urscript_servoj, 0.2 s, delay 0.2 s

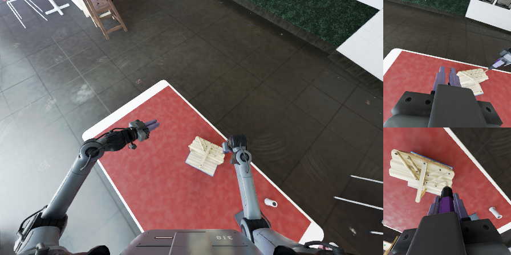R joints -9 1 -3 103 -3 -94 1, 378 -228 307, 0 0 -100, 7 -100 0, 31. L joints -4 45 -9 118 -43 -16 46, 480 190 504, 60 -60 -53, -71 -71 0, 13. Torso joints 778. Base. Head 0 69. Camera 216 0 1125, 36 0 -93, 0 -100 0
servoj([-0.1600, 0.0089, -0.0477, 1.8021, -0.0453, -1.6450, 0.0235]) # right
rq_move(170) # right
servoj([-0.0768, 0.7838, -0.1595, 2.0634, -0.7503, -0.2870, 0.8080]) # left
rq_move(219) # left
set_torso([0.778])
set_base([0.000, 0.000, 0.0000])
set_head([-0.0011, 1.1997])

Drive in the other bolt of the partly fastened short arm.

servoj([-0.1654, 0.0111, -0.0502, 1.7957, -0.0448, -1.6311, 0.0258]) # right
rq_move(197) # right
set_base([0.000, 0.000, -0.0003])
set_head([0.0008, 1.1994])
